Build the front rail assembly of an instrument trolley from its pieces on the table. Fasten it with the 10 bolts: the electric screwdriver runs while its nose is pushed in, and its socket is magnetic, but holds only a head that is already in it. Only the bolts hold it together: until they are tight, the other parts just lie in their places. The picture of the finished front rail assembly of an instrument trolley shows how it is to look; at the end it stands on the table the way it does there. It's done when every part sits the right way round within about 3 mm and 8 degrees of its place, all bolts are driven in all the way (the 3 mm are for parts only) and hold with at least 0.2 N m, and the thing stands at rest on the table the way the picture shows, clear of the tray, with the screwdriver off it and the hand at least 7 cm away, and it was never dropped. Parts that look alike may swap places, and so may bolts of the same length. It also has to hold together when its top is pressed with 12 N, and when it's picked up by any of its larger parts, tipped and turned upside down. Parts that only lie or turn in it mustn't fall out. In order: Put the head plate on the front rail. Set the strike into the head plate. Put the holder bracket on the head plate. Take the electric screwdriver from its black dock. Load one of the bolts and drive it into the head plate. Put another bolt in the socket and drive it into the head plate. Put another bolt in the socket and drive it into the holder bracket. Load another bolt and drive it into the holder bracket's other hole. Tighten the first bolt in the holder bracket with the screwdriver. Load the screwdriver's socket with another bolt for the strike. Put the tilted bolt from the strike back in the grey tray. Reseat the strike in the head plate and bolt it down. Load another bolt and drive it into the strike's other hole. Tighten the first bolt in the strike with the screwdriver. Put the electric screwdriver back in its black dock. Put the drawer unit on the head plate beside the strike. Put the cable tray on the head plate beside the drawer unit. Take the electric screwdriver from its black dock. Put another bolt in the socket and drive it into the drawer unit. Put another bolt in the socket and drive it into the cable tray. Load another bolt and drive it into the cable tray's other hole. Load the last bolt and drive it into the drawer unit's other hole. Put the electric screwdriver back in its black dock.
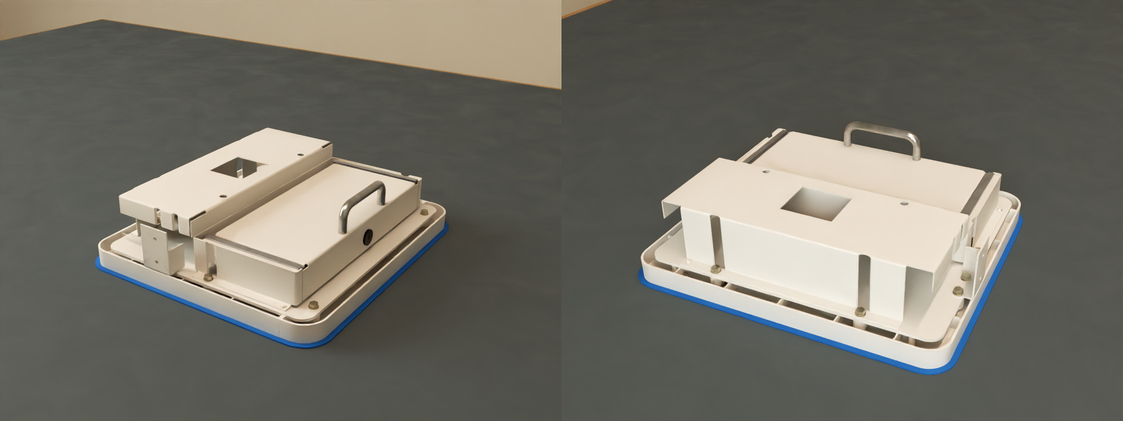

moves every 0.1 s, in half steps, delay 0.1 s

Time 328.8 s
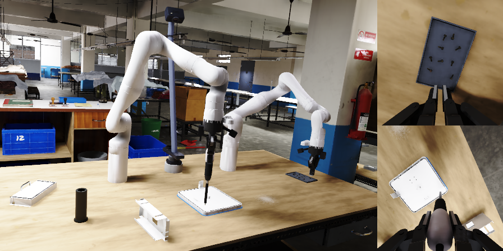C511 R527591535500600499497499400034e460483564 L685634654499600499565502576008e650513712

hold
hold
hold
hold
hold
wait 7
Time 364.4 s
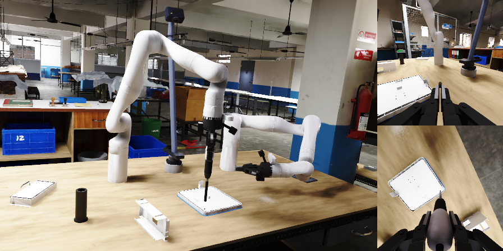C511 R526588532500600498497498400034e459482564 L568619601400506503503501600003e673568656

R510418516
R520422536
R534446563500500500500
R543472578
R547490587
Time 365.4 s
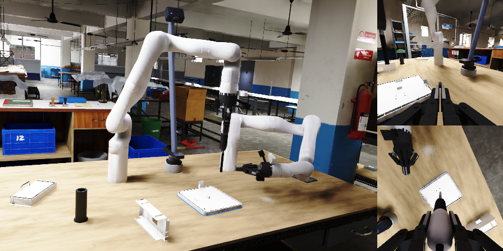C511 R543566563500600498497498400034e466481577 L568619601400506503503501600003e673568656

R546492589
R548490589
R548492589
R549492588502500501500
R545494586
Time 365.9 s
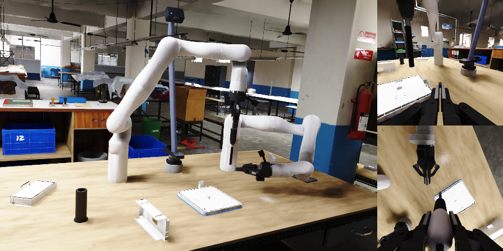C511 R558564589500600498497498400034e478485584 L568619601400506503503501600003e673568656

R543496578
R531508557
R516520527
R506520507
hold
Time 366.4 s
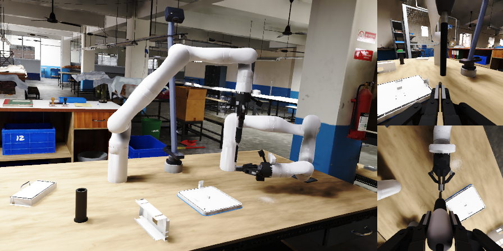C511 R566566603499600498497498400034e489491592 L568620601400506503503501600003e673568656

hold
hold
Re497496507 Le506534525
hold
L500500500
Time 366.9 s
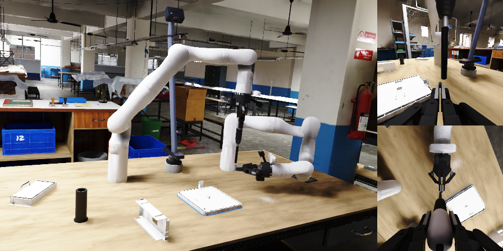C511 R566567603500600499497499400034e488491592 L568620601400506503503500600003e674571658

hold
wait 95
R501500498
R501504489
R501508483499500502500
R502508487
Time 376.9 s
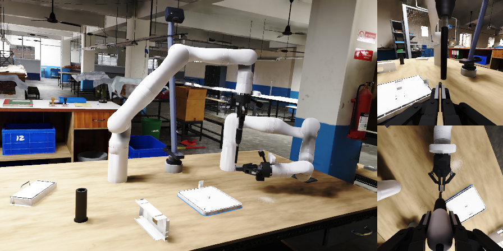C511 R566568603500600499497499400034e488491592 L568619601400506503503501600003e674573659

R501506498 L500498500
R500506500
R500506500
R500510500
R500510500
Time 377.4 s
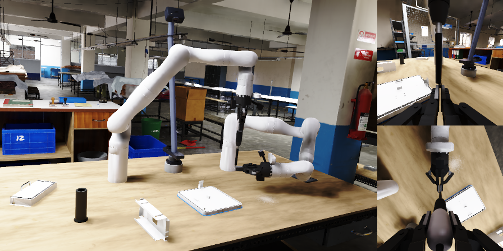C511 R566569601499600499497499400034e489492592 L568619601400506503503500600003e674572659

R500506500
hold
R500498500
R500492500
R496488503
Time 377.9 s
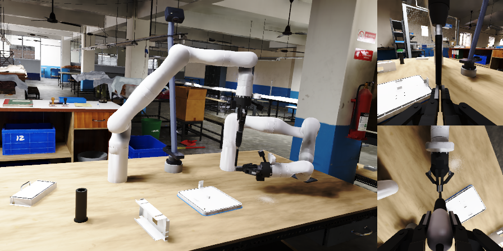C511 R566570601499600499497499400034e489492592 L568619601400506503503501600003e674572659

R496486505499500497500
R498486504
hold
hold
R500498500
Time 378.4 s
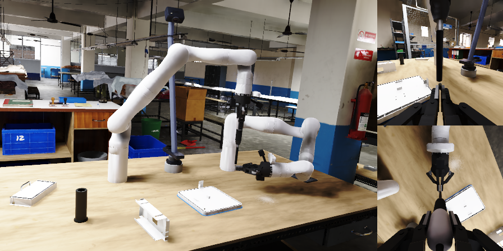C511 R566568602500600498497498400034e488491592 L568619601400506503503501600003e674572659

Le503516512
hold
hold
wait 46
L500500500500500500490
R500500500502500501500
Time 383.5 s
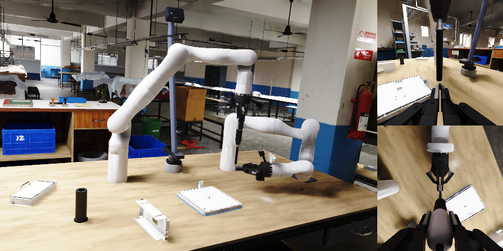C511 R566568602500600498497498400034e488491592 L568619601400506503503501600003e674574660

R498504499503500499500
R498506499
R500504500
R500508500
R500514500
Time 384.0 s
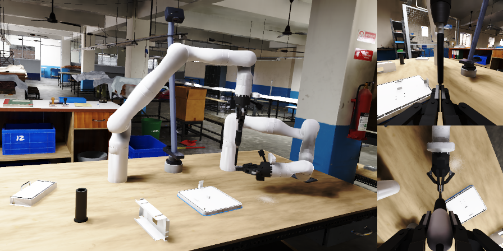C511 R566569602500600500497500400034e487490591 L568619601400506503503501600002e674574660

R500518500
R500520500
R500520500
hold
R500502500
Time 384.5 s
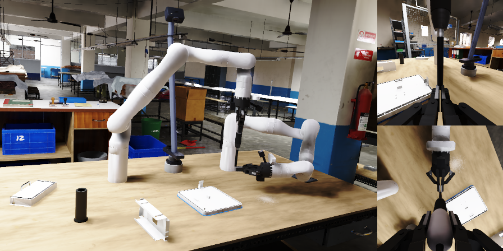C511 R566572602501600499497499400034e487490591 L569620601400506503503500600002e674575660

R498492499
R497492501
hold
R500500500
R500500500
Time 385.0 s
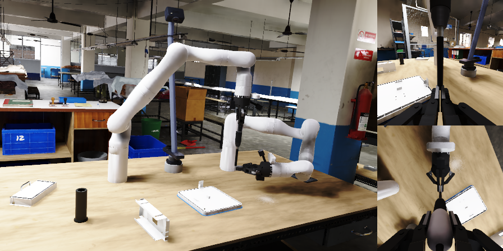C511 R566570602501600499497499400034e487490591 L568619601400506503503501600002e674574660

Re502500510 Le500510509
hold
hold
hold
hold
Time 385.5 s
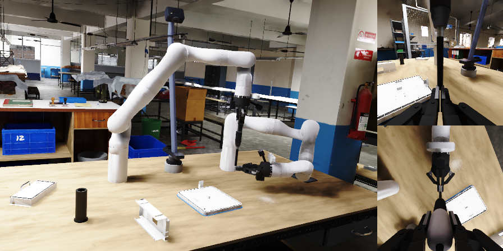C511 R566570602501600499497499400034e487490593 L568619601400506503503501600002e674576661

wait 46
L500500500500500500514
L500500500500500500503
R500496500 L504500500
R500492500 L512500499
R495486497 L522498500
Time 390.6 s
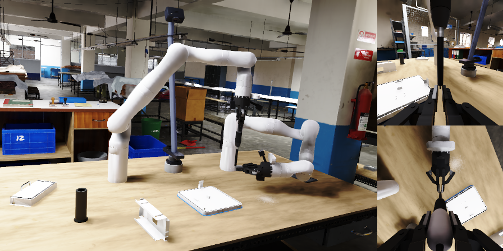C511 R566570602500600500497500400034e487490593 L569619601400506503503501600008e674576661

R486478493 L535498501505500498500
R467478482 L549498504514498493500
R439494469 L559498510529496485500
R420510459 L561498516543496480500
R414514457 L554500517548494479500
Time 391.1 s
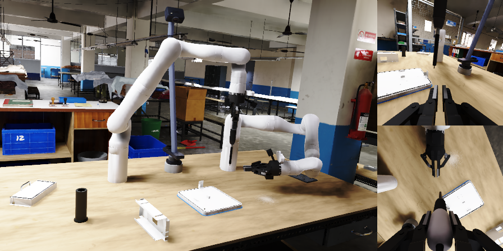C511 R556568597500600499497499400034e479485591 L581619602401513502500485599008e675568664

R412512456 L547504518548492479500
R412512456 L547502518546490478500
R414514452 L546502520546488478500
R413514454 L546502520546486478500
R412514456 L543502521545484479500
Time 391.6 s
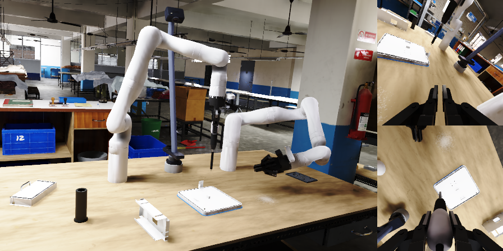C511 R533572585501600500497500400034e457475589 L595619608405532503484445582008e671545664

R414514457499500502500 L545502522543484479500
R416516458 L544502523543482479500
R417520456 L544500523543480479500
R427526463 L543500525542478478500
R449542476 L543502525542476478500
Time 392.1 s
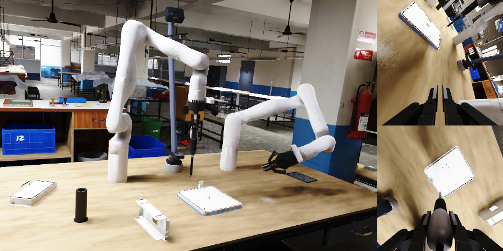C511 R510578574500600499497499400034e439470592 L607620614413549503459423550008e663526664

R471552486 L543504525542476478500
R487554494 L543502527540474477500
R498542499499500502500 L543500527537472478500
R501520503 L544502530537470478500
L542504529537470478500
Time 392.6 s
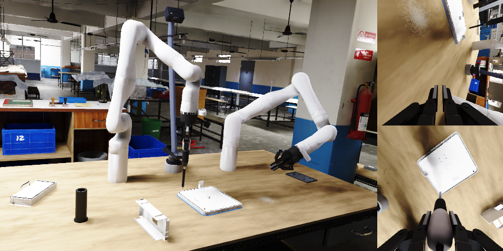C511 R504590571499600499497499400034e439470591 L618620621424564504436424507008e654511663

R500496500 L541502531535468477500
L541500531533466478500
L543500531531464477500
L542500533531464477500
L542500533530462479500
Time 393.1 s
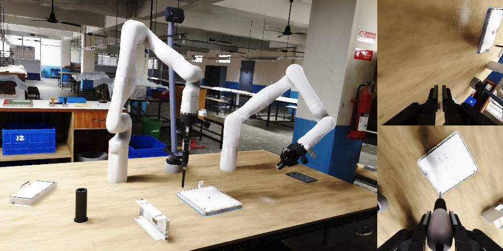C511 R504590571499600499497499400034e440471591 L630620630437578504427443462008e644500662

L540500532528462478500
L539500534526460479500
L539500534524460478500
L540502537524458478500
L536500535524458478500
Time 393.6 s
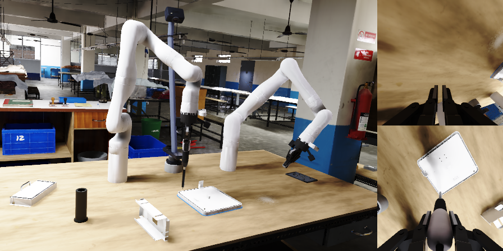C511 R504590571499600499497499400034e440471591 L640620639452588504440470426008e635492662

L540500537521456479500
L538500536517456477500
L537500538517456479500
L535498539515456478500
L537500542515454478500
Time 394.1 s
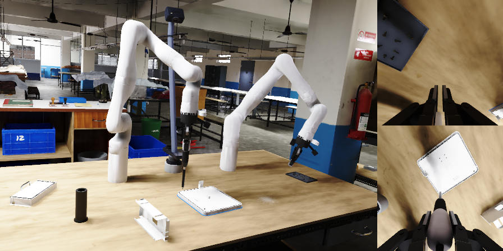C511 R504590571499600499497499400034e440471591 L649621647467594503469492405008e627486662

L537500542512452479500
L536500541510452478500
L535500543508454479500
L535504543506454478500
L534514545503454479500
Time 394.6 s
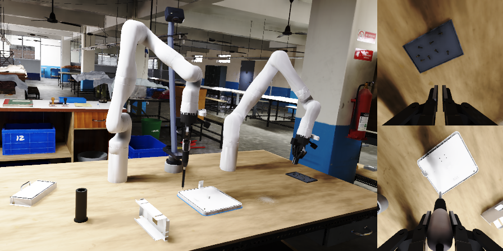C511 R504590571499600499497499400034e440471591 L659621658484599502513504401008e620482664

L530534539502458481500
L523550531502468486500
L510558516502484492500
L504548506
L500526500500500500500
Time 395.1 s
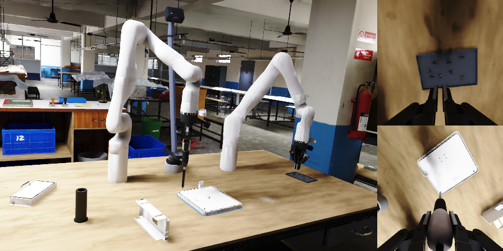C511 R504590571499600499497499400034e440470591 L666632667498600501544502410008e624485664

L500506500
hold
hold
hold
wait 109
R499502493 L500506500
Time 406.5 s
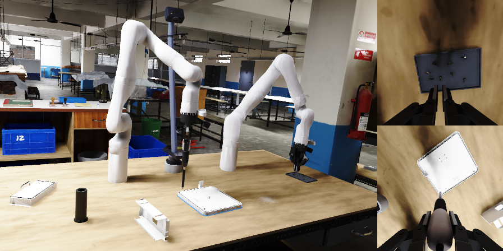C511 R504590571499600499497499400034e440471591 L666634667498600501544502410008e627486664

R499508484498500499500 L498516499501498498500
R497510483 L496524498
R497506492 L499524497499498497500
R499502497 L500522500
L497522501
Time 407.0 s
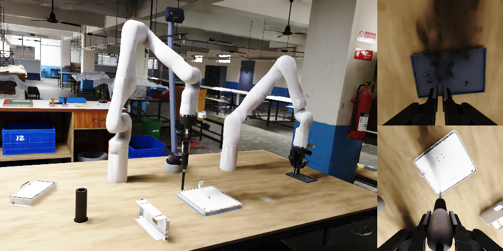C511 R504592569500600498497498400034e440471590 L666639667499600501546502411008e630488663

L500516500
L500510500
L500506500
L498504499500498500495
hold
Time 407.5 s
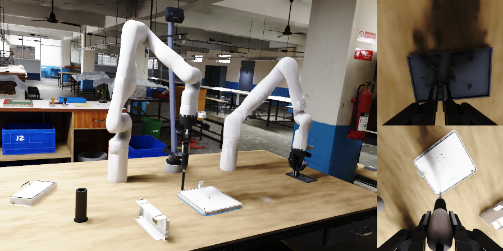C511 R504592569500600498497498400034e440471590 L666642666499600501546501411008e633490663

hold
L500504500500500500493
L500498500
hold
L500504500500500500508
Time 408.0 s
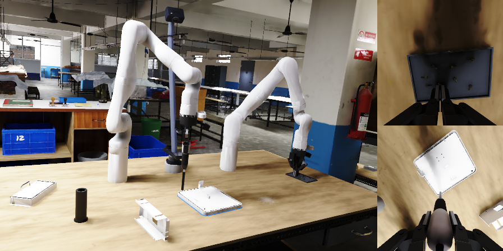C511 R504592569500600498497498400034e440471590 L666641667499600501546501411002e632490663

hold
hold
hold
hold
hold
hold
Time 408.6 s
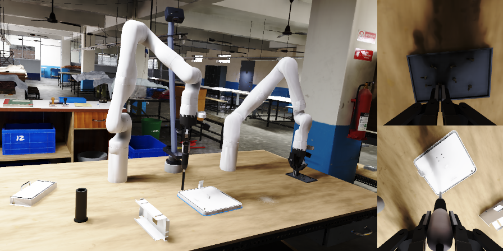C511 R504592569500600498497498400034e440471590 L666642666499600501546501411003e633490663

hold
hold
hold
Le503502495
hold
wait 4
